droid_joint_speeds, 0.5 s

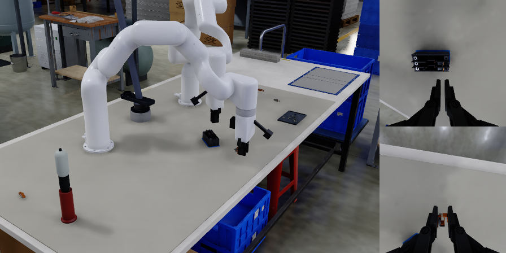R joints 44 38 -26 95 24 52 -1, 608 -88 69, -1 6 -100, 15 -99 -6, 18. L joints 33 7 9 130 -3 42 -84, 402 30 105, 1 0 -100, -79 61 -1, 7. Camera 1234 -1352 788, -52 75 -41, 82 58 2

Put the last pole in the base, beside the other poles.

[-0.11, 0.02, 0.04, -0.18, 0.05, 0.49, 0.13, 1.00, 0.02, -0.05, 0.00, -0.03, 0.11, 0.04, 0.32, 0.90]
